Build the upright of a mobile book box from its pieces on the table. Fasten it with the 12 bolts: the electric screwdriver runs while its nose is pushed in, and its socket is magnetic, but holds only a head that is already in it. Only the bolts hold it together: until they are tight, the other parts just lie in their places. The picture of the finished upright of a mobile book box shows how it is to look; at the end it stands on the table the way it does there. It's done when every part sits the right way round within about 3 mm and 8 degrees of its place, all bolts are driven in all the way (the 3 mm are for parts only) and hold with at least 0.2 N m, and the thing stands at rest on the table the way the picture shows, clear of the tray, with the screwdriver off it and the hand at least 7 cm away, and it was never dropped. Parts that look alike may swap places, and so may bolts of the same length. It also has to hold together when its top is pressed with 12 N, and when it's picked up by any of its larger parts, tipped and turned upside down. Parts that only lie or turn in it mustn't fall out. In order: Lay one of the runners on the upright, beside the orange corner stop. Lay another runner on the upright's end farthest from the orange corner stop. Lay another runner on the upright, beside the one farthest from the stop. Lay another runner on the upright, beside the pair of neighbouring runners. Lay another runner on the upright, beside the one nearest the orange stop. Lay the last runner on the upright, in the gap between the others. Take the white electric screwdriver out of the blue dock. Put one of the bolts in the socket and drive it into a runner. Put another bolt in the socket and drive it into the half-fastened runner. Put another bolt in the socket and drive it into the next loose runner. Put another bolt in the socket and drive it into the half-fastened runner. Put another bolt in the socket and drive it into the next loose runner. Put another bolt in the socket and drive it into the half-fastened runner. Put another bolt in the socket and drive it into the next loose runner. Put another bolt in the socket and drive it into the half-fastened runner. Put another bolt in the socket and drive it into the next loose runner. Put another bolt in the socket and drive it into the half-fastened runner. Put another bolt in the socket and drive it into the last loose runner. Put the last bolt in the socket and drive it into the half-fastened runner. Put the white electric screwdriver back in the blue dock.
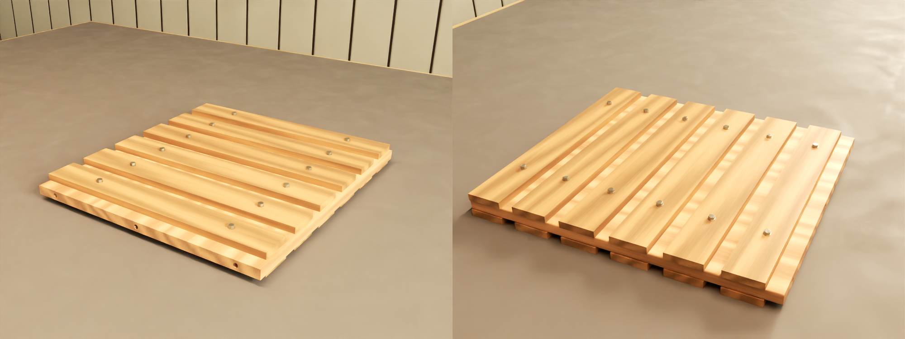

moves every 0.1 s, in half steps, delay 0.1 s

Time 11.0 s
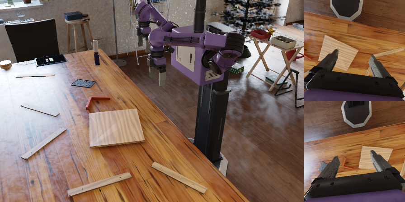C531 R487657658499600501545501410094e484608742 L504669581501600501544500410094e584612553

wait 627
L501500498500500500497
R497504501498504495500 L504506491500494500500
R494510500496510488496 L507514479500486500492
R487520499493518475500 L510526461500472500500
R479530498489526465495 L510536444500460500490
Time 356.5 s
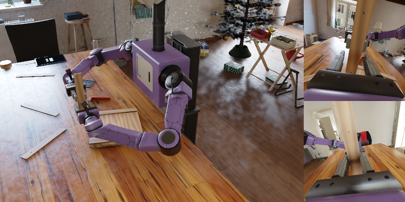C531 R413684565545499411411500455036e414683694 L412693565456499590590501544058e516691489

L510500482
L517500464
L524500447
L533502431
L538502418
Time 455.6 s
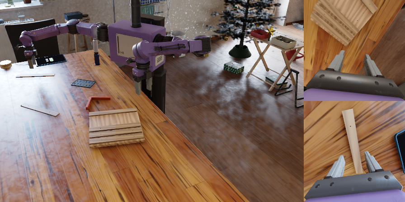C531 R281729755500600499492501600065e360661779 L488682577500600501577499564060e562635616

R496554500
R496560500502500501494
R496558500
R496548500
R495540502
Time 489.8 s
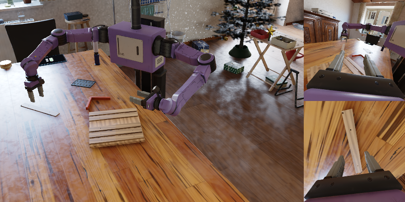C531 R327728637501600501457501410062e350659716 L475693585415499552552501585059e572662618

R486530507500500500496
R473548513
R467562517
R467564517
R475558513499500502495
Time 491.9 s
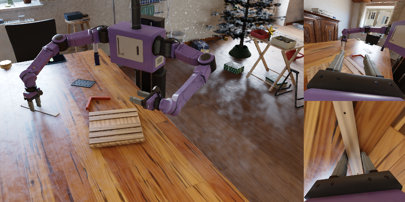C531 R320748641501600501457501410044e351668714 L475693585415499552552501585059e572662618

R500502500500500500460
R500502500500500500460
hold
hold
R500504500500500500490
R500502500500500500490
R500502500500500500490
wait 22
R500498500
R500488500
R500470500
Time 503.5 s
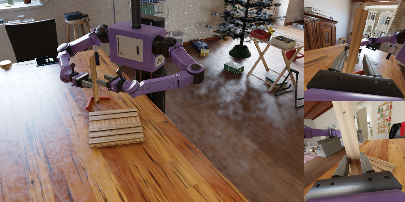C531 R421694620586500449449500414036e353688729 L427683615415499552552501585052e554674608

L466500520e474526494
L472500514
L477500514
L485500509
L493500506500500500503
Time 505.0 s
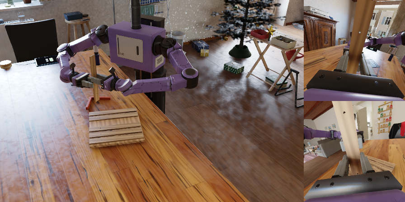C531 R421694620586500449449500414036e352689729 L420684620415499552552501585036e549678607

L501500503500500500490
L501500503500500500490
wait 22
R498500499501500498522
hold
R500500500 L500498500
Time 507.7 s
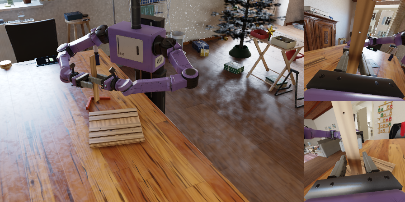C531 R421694620586500449449500414058e353689729 L420684620415499552552501585036e549678607

hold
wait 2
R497500503
R485498509
R470498520
R455498531
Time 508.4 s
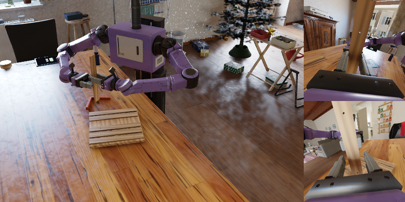C531 R418694622586500449449500414058e352688731 L420684620415499552552501585036e549678607

R438500539
R422500548
R411498552 L501502498499500497500e501506503
R407500557 L502508494499498493500
R415500553 L506514492497496486500
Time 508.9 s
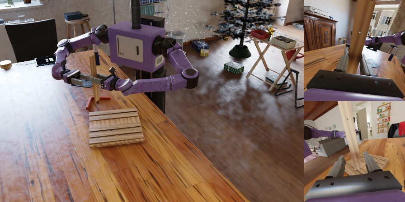C531 R402694631586500449449500414058e350683743 L420684620415500552552500585036e549679607

R425502549 L507522488496492479500e513486501
R441500538 L508528486494490472500
R456500527 L511534483493488465500e515470500
R472498514 L516536478493486460500
R486498507 L521540476492484458500
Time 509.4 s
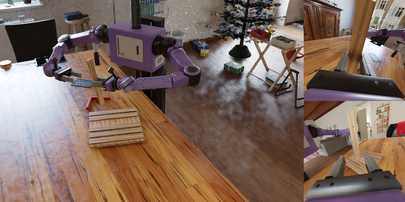C531 R389694639586500449449500414058e350679750 L422691616414524544544492590036e552673607

L521542476492484458500
L522542474490484457500
L521542476492484456500
L521540476492484456500e490438494
Re502506501 L521540476492484456500
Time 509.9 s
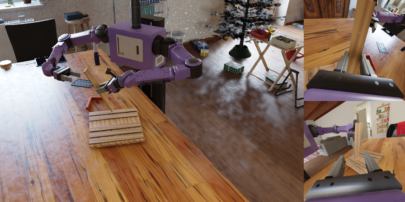C531 R389693640586500449449500414058e350678750 L426700611420551533530486594036e552661606

L523538477491484455500e479442493
L525542476491484455500
L525536476490484457500
L526540478492484458500
L526540480492484458500
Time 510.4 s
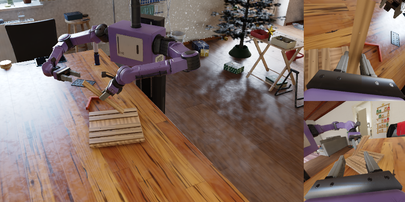C531 R389693640586500449449500414058e350679750 L432708606438576520514485598036e547650604

L526538480492484456500
L526538480492484456500
L526534478491484455500
L527534477491484455500
R500500500 L527532477490484457500
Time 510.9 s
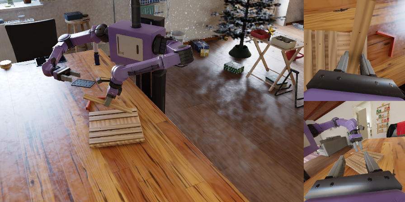C531 R389693640586500449449500414058e350679750 L438717601468594508496490599036e537642603

L526534478492486458500
L525538482493486460500
L520544482493488465500
L517552485494490472500
L514556493496492479500
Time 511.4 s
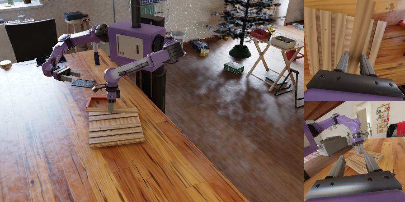C531 R389694640586500449449500414058e350679750 L442725597492600502486497599036e523639603

L510558496497496486500
L508556497
L506552496499498497500
L503544497
L503532499
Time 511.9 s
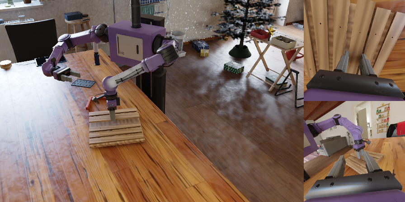C531 R389694640586500449449500414058e350679750 L444737596499600500483499599036e518644602

hold
L500506500
L500500500
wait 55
L500500500
L498504499
L496510500499500497500
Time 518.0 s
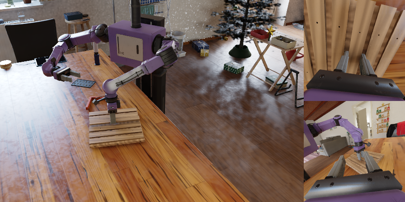C531 R389694640586500449449500414058e350679750 L444740596499600500483500599036e518645602

L496512500
L498512499
L500508500
L500506500
L500506500
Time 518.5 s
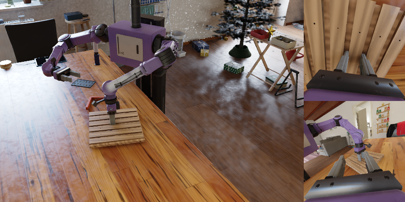C531 R389694640586500449449500414058e350679750 L444742596499600500483500599036e516646602

L501508498
hold
L500500500500500500500
hold
hold
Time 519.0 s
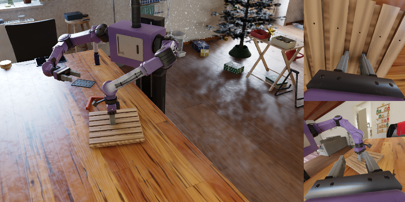C531 R389694640586500449449500414058e350679750 L444742596499600500483500599036e516646602

hold
hold
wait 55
L502500501500500500515
L502500501500500500506
hold
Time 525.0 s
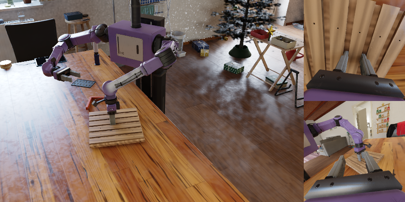C531 R389694640586500449449500414058e350679750 L444742596499600500483500599048e516646602

hold
hold
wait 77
R497498501501500503500 L500494500
R493498506505500509500 L500480500
R485496511510500517500 L501460498
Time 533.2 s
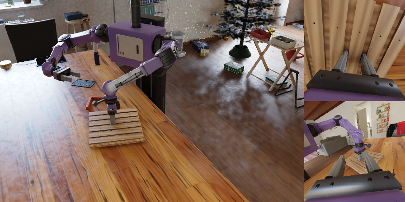C531 R389693640586502449449500414058e350678750 L444741596499600500483500599042e516645602

R477492519518500529500 L506436496
R468490524524500540500 L515416491
R459488526530500552500 L531398487
R452488528536500558500 L549396481
R443488528538500564500 L567402474
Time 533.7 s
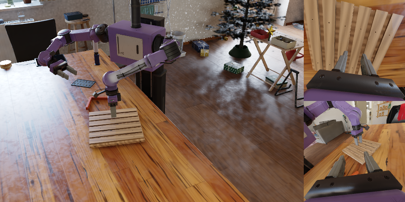C531 R381692645580537453449501414058e349669754 L448723594499600500483500599042e525636604

R440486529538500564500 L580410468
R437484532538500564500 L586414464
R438484535538500564500 L586414464
R439482537538500564500 L584414464
R438482539538500564500 L584416465
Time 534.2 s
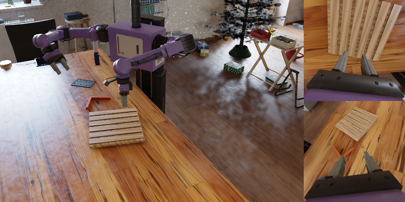C531 R367689652551580470448501414058e348662750 L466703587498600500483500599042e544630610

R438480539538500564500 L588418465
R439480537537500561500 L589422468
R445478533535500556500 L583426472
R454480528530500547500 L570434477
R467484521524498536500 L551448482
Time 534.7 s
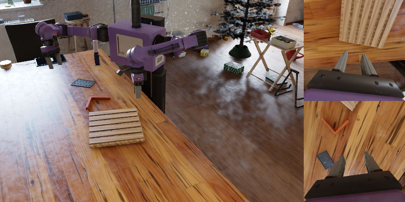C531 R354683661508600495447501415058e347654744 L485685580498600500483500599042e559628617

R477490514516498524500 L534464486
R488496508
hold
R499500502502500501500
hold
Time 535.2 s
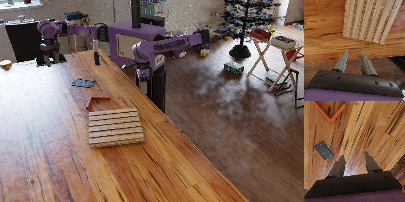C531 R351682662501600501447501415058e347652742 L488682578499600500483500599042e561628619

hold
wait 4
R498500504 L496498500 B500500493
R492500518500504500500 L481498499500504500500 B500500478
R482500542500510500500 L455498499500510500500 B500500460
R472502566500514500500 L429500503500514500500 B500500445
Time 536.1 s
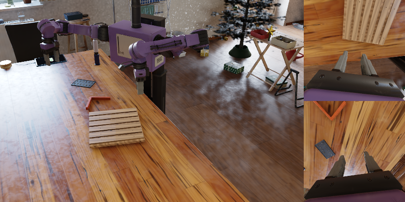C531 R348682672501600501441501419058e349652752 L477682578499600500491500600042e553626614

R472502577500516500500 L418500509500516500500 B500500436
R480502570500514500500 L429500514500514500500 B500500433
R493500547 L457498510 B500500437
R503498514 L488500504 B500500446
R505496483500496500500 L518500492499498502500 B500500460
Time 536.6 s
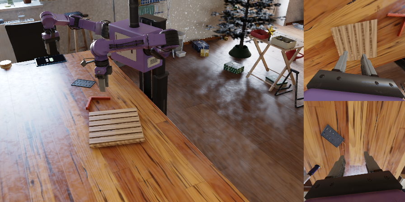C531 R339683718501600500418501443058e365653791 L431682588500600500523500597042e516623600

R505498452500492500500e479500461 L544502484499492502500 B500500477
R503500430500486500500 L565500475500486500500 B500500491
R505500426500486500500 L567500474502486501500 B499500493
R504498448500490500500 L549500481502490501500 B498500487
R502498486500498500500 L517500496500496500500 B497500477
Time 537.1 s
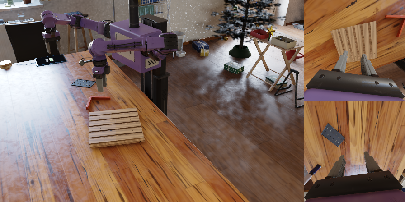C531 R340682713501600501420502440058e364653789 L436682585498600501521499598042e520627598

R499500519500502500500 L485498509498502499500 B496500469
R496502540500506500500 L467498517499506497500 B495500461
R499502543500508500500 L462498519501508498500 B494500455
R503500540500508500500 L464500518500508500500 B493500449
R506498537500508500500 L467500517499508502500 B493500443
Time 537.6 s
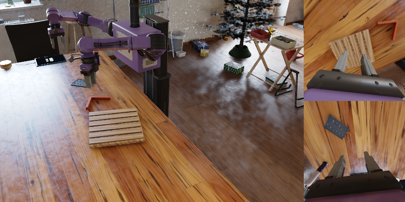C531 R343683741501600501411501455058e380653811 L415682598500600501537499593042e498625596

R506498537500508500500 L470500520499508502500 B492500436
R506500537500508500500 L469498522500508500500 B491501430
R507500535500506500500 L473500523500508500500 B490501426
R511500531500506500500 L478498521500506500500 B490501423
R512500524 L484500517 B490501420
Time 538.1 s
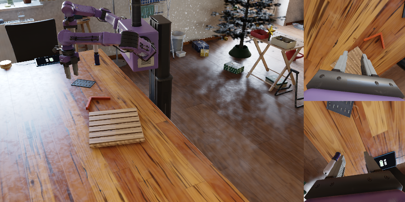C531 R360683785501600500401501485058e416654840 L384682627500600501564500577042e464623602

R510500517500504500500 L488500514500504500500 B490501417
R509500515500504500500 L488500512 B489501415
R508498512 L491498511499504502500 B489501414
R509498510500502500500 L496498509 B489501413
L500500506 B489501414
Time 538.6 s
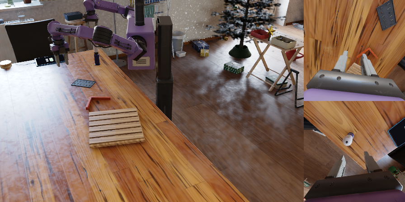C531 R393683825501600499402501518058e464655858 L364682668500600500586500551042e431623618

B489501415
R499500497 L502500496 B489501417
R496500494 L501500492 B489501420
R492500492500498500500 L503500488500498500500 B490501423
R487498490 L502500484 B491501427
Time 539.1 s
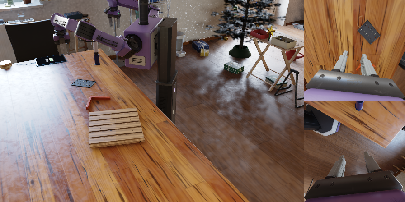C531 R436683851501600499413501549058e511655860 L359682711500600501598500521042e408623640

R482498490500496500500 L501500481500496500500 B491501431
R479500489500496500500 L501500477501496498500 B492501437
R477500488500494500500 L501498472501494498500 B493501443
R473500487500494500500 L500500470500494500500 B494501449
R469500487500494500500 L497500466500494500500 B494500455
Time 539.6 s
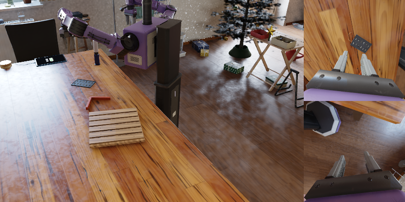C531 R462683858501600499422501563058e540654853 L361682733500600501600500504042e396624656

R466500488500494500500 L498500464500492500500 B495500463
R464500487500492500500 L496500462500492500500 B496500470
R462498488500492500500 L495500461500492500500 B497500477
R460500488500492500500e463500511 L495502461500492500500 B498500485
R459500489502492501500 L494500458500492500500 B499500493
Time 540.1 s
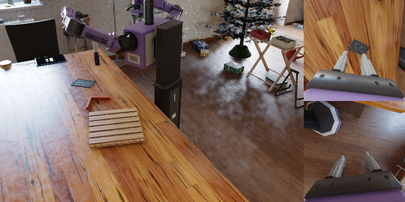C531 R469682858501600498425502566058e548653850 L364682738500600501600500500042e393625659

R460500488502492501500 L494500456500492500500
R465500490500492500500 L496502462500492500500
R473498491500494500500 L498500473
R484500496 L500500485
hold
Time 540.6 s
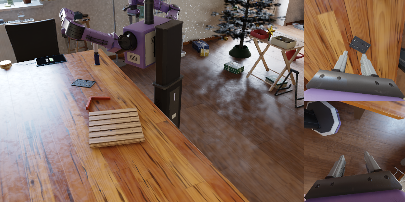C531 R463682856501600499422501563058e542652851 L363682731500600501600500504042e394627653

hold
hold
hold
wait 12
L502500505500500500505
L508502518
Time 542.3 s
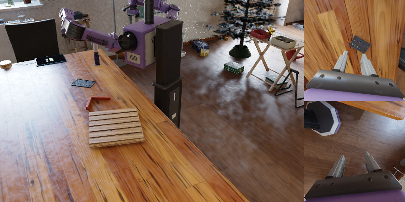C531 R463683856501600499422501563058e542652851 L363682731500600501600500504043e395627653

L514502538500500500503
L522500561
L528498583500500500503
L532498600
L536502612502500501503
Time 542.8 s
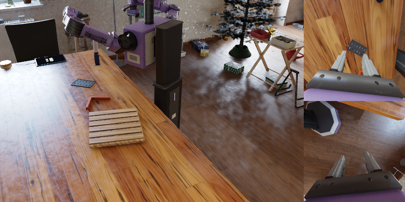C531 R463683856501600499422501563058e542652851 L368682744500600500600500504049e392623665

L537508619
L539510625502500501504
L538512626
L540510627503500499503
L543508626
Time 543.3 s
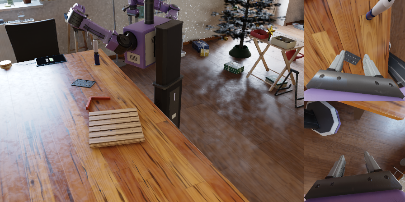C531 R463683856501600499422501563058e542652851 L376684771500600500600500505059e391621689

L544508624502500501503
L543508622
L540508616502500501503
L536508606
L530506588
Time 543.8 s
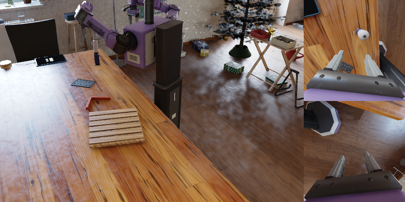C531 R463683856501600499422501563058e542652851 L386686799500600500600500505065e397624715

L522504568
L514502545
L505500524
L501500509502500501504
hold
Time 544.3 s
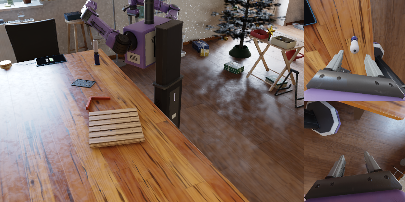C531 R463683856501600499422501563058e542652851 L388686807500600501600500505069e402627724

L498498499500500500497
hold
hold
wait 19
L502506501500500500503
L502516501
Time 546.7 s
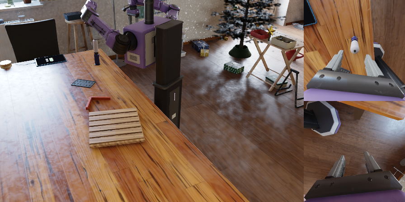C531 R463683856501600499422501563058e542652851 L388686807500600501600500505066e402627724

L503530503500500500495
L501544503
L499556502
L498568499
L498574499500500500497
